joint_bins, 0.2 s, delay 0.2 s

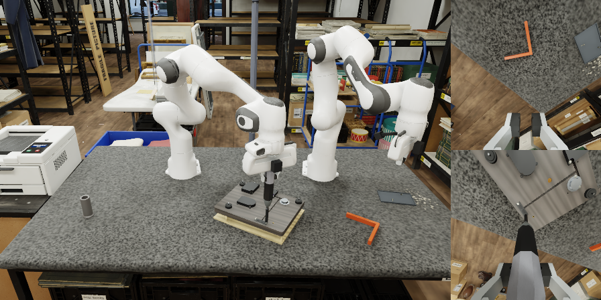R joints -2 22 45 107 -19 57 27, 545 36 268, 3 1 -100, -42 91 0, 32. L joints -56 -14 37 131 10 61 21, 520 500 331, 0 0 -100, -71 71 0, 13. Camera 1585 -92 879, -90 -3 -44, -3 100 0

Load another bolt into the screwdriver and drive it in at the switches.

128 128 128 129 128 127 128 71 128 128 128 128 128 128 128 43
